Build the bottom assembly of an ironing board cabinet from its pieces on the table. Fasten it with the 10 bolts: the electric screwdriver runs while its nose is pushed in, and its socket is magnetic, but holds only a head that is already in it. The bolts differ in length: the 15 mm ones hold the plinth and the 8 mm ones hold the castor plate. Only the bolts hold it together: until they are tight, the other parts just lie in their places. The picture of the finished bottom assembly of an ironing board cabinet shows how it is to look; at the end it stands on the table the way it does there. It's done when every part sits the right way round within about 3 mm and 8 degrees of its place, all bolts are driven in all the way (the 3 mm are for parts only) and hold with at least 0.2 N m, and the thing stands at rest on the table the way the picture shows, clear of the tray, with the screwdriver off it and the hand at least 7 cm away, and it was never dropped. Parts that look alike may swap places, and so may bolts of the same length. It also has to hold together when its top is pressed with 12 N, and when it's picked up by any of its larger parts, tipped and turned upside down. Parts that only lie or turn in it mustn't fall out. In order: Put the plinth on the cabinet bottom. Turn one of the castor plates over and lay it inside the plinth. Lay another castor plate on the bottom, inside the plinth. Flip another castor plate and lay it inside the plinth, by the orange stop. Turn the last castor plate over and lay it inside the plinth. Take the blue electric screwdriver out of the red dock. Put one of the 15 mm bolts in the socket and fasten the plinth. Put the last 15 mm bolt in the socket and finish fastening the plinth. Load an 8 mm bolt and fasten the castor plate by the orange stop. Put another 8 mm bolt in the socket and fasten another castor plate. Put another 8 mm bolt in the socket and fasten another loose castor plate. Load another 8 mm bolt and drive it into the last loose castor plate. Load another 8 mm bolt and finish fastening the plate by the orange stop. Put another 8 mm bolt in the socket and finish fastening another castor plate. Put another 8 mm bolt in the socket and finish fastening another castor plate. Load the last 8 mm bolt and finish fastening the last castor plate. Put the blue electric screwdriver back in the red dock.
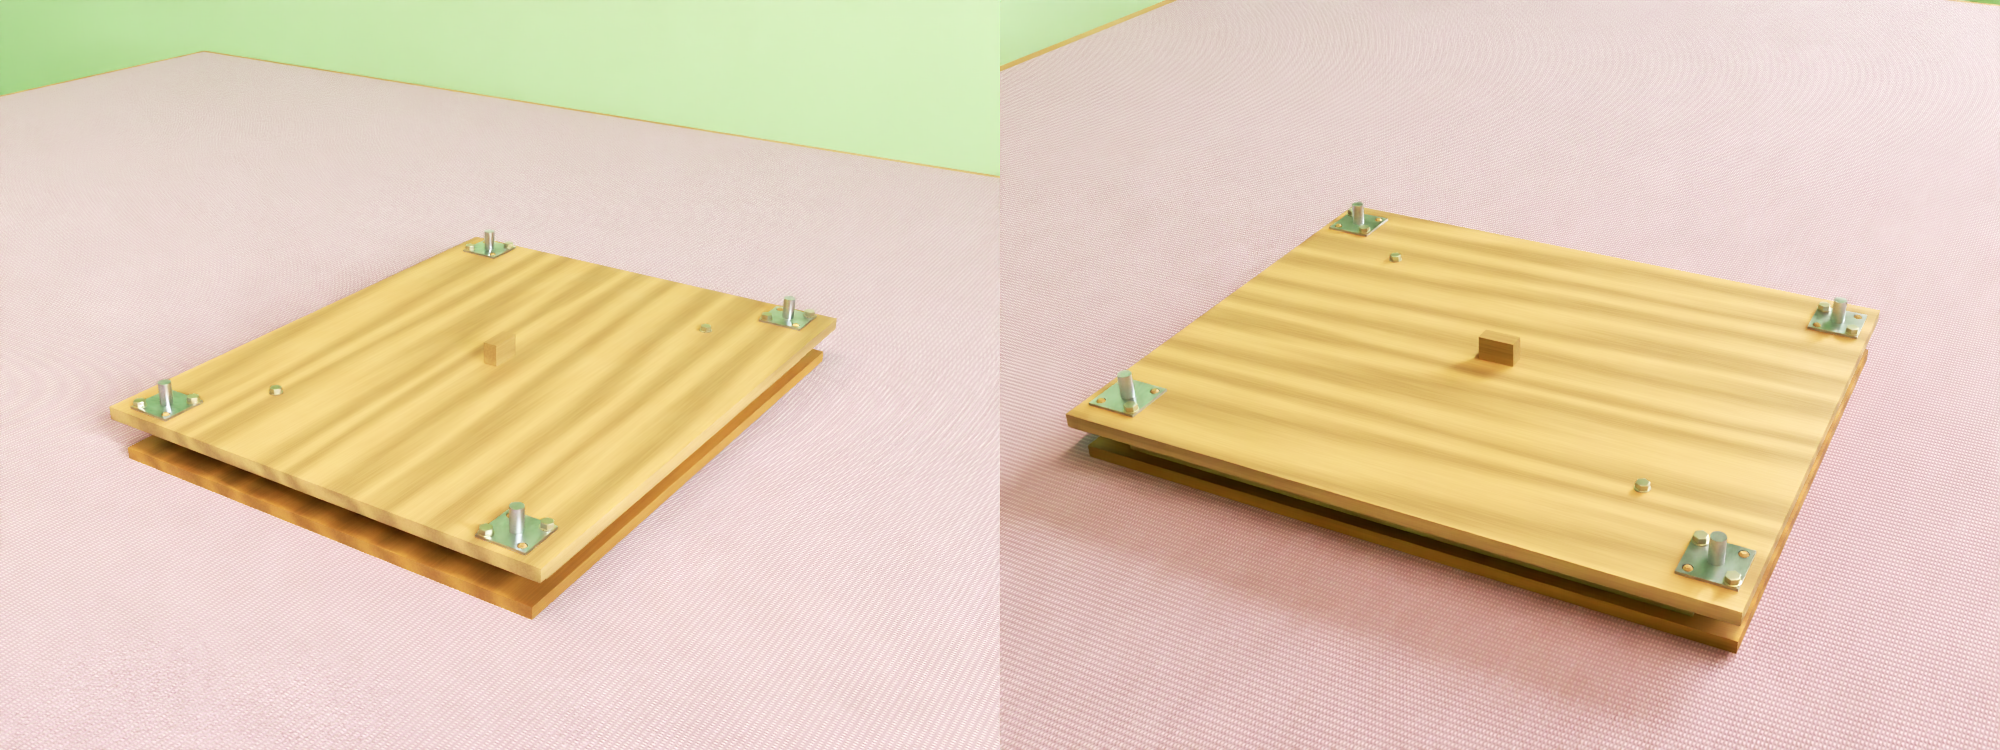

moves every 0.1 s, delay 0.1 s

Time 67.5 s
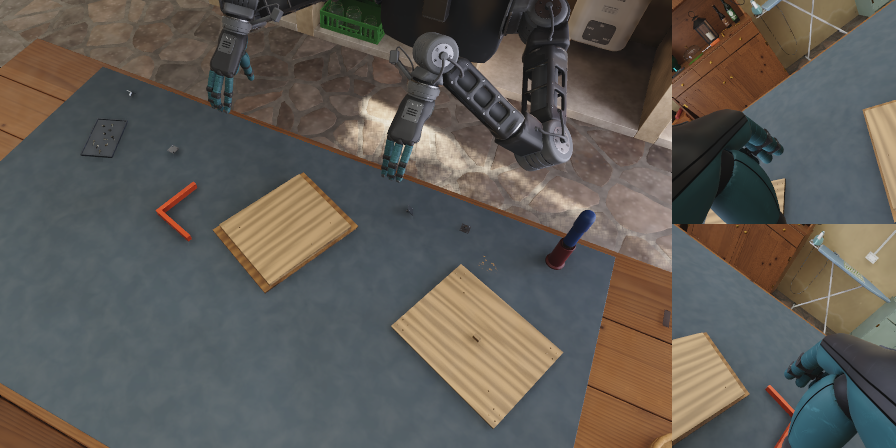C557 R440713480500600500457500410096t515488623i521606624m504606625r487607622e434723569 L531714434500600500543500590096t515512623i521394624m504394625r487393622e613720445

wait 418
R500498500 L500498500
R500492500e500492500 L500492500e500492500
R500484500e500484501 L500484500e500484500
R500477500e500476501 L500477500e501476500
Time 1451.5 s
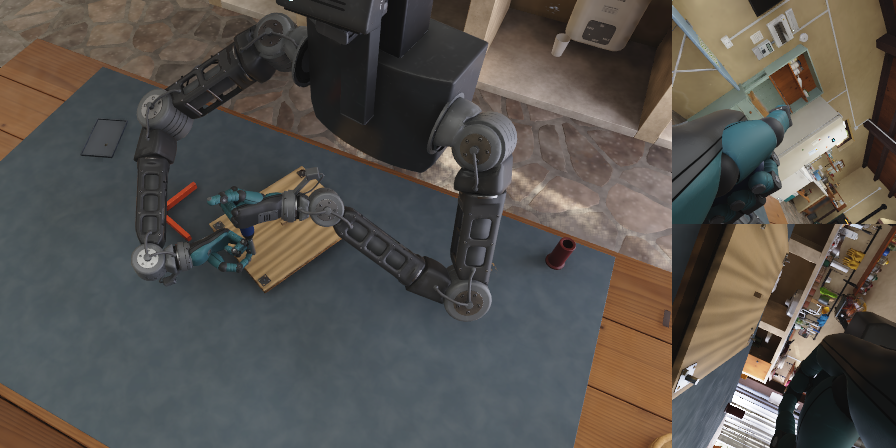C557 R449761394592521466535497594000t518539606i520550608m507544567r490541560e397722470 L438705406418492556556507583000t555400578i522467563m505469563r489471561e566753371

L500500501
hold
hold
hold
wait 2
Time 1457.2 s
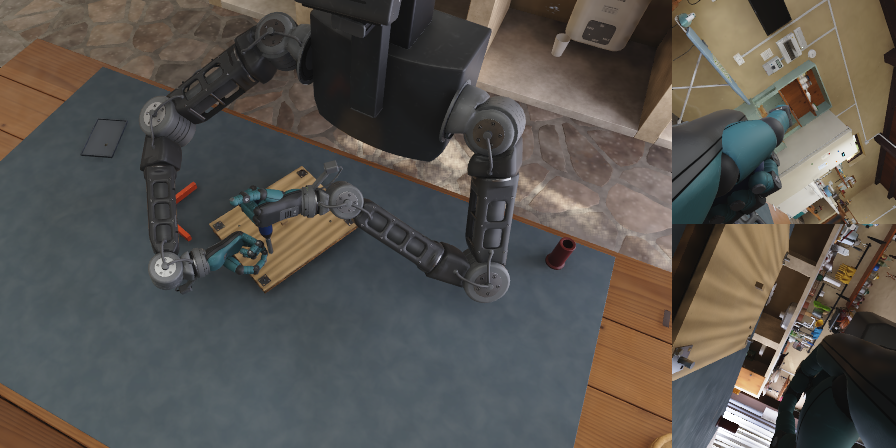C557 R459761393595521475526497597000t518539606i520550608m507544567r490541560e399722464 L447705405413492548547507588000t555400578i522467563m505469563r489471561e577753382

B491499518
B491500517
B491500517
B492500516
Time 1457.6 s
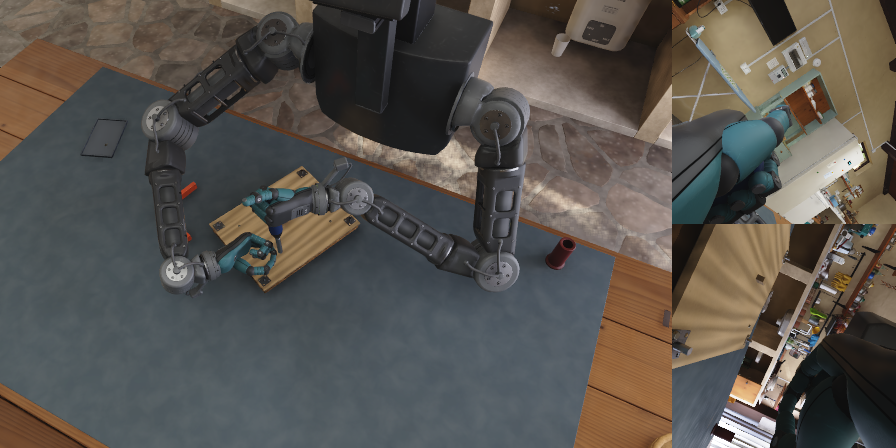C557 R465761393596521480521497598000t518539606i520550608m507544567r490541560e401722461 L452705404410492543543507590000t555400578i522467563m505469563r489471561e583753388

B492500515
B493500513
B494500511
B495500509
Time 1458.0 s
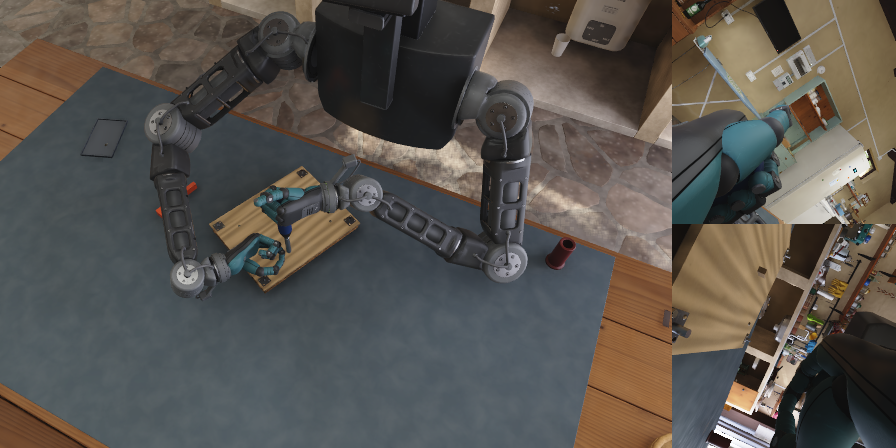C557 R469761394597521484517497599000t518539606i520550608m507544567r490541560e403722459 L457705404409492540539507592000t555400578i522467563m505469563r489471561e589753393

B496500508
B497500506
B498500504
hold
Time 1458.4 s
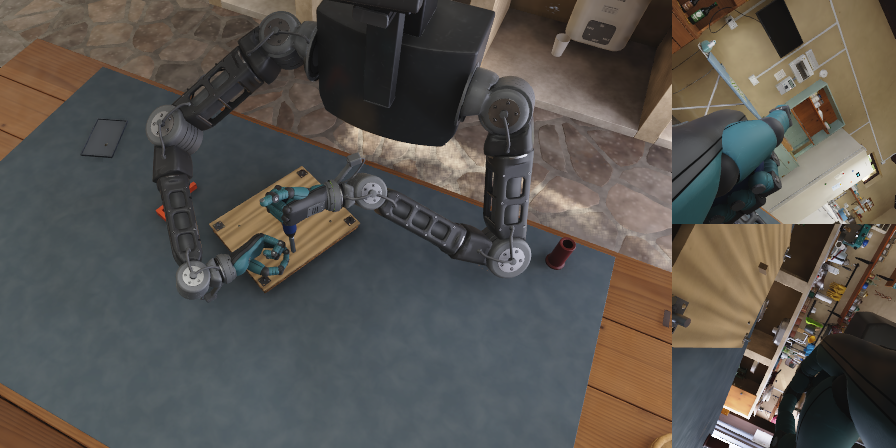C557 R472761394597521486515497599000t518539606i520550608m507544567r490541560e404722457 L459705404408492538537507593000t555400578i522467563m505469563r489471561e591753396

B499500502
B498500504
B496500507
B495500510
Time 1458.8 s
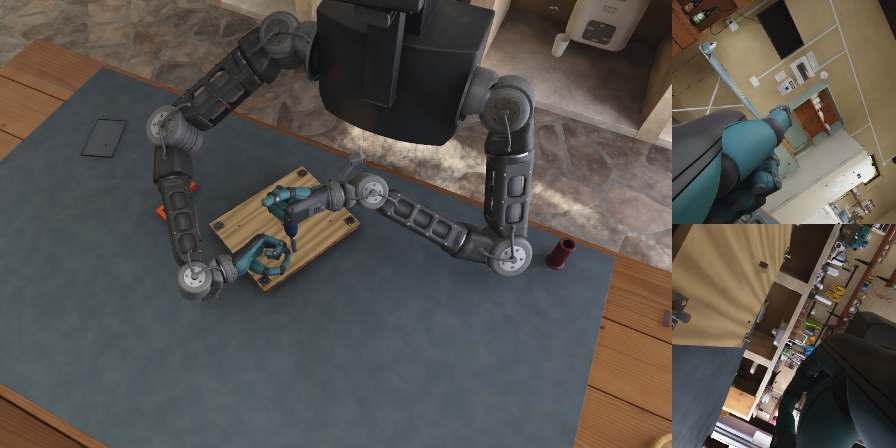C557 R472761394597521487514497599000t518539606i520550608m507544567r490541560e405722457 L460705404407492537536507593000t555400578i522467563m505469563r489471561e592753397

B494500513
B492501515
B491501517
B491500517
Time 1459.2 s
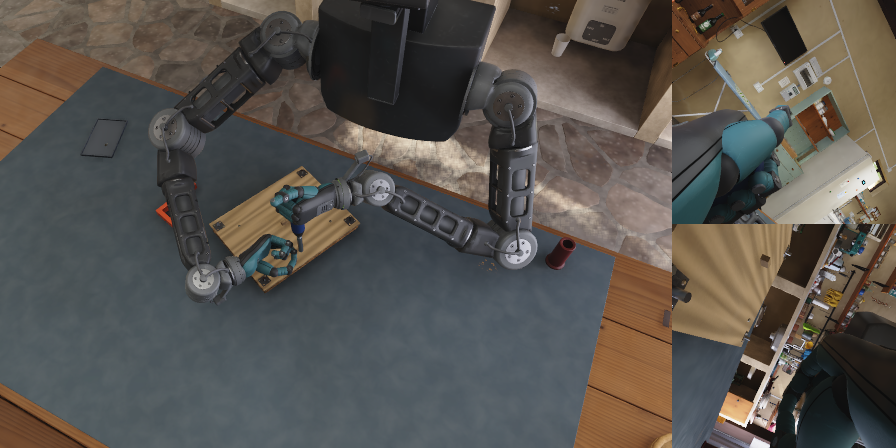C557 R477761394597521491510497599000t518539606i520550608m507544567r490541560e407722455 L464705404406492533533507594000t555400578i522467563m505469563r489471561e596753402

B492500517
B492501517
L500499499 B492501516
B493501514
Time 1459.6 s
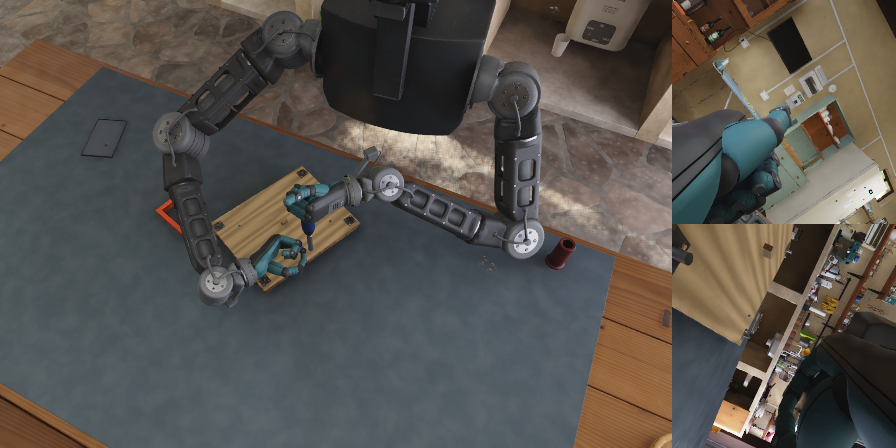C557 R483761395598521495505497600000t518539606i520550608m507544567r490541560e409722452 L469705404404492528528507596000t555400578i522467563m505469563r489471561e601753408

B494501512
B495501510
B496501507
hold
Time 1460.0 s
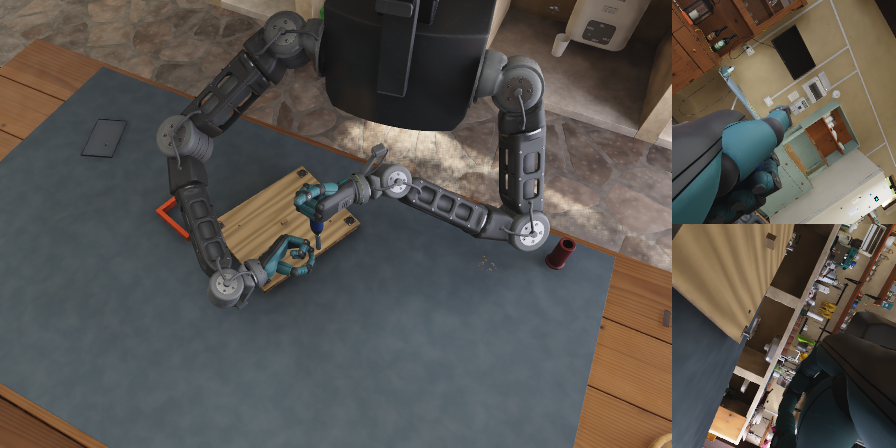C557 R487761395598521499502497600000t518539606i520550608m507544567r490541560e412722450 L473705404404492525525507597000t555400578i522467563m505469563r489471561e605753413

hold
hold
hold
hold
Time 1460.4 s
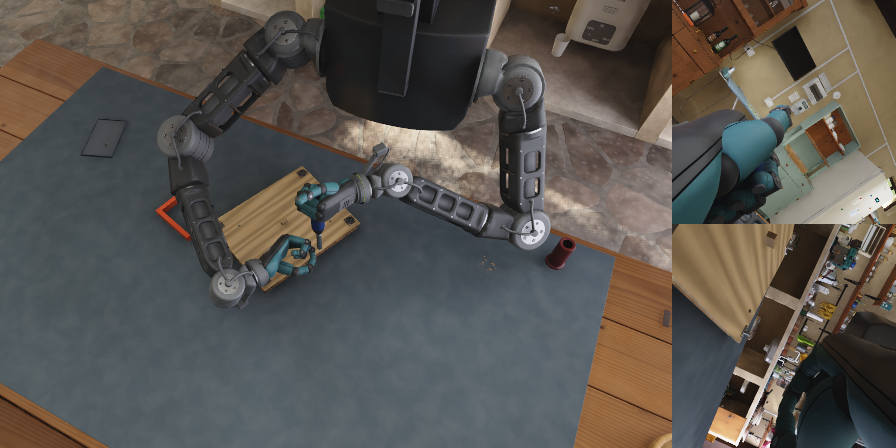C557 R487761395598521499502497600000t518539606i520550608m507544567r490541560e412722449 L473705404404492525524507597000t555400578i522467563m505469563r489471561e605753414

hold
hold
hold
hold
hold
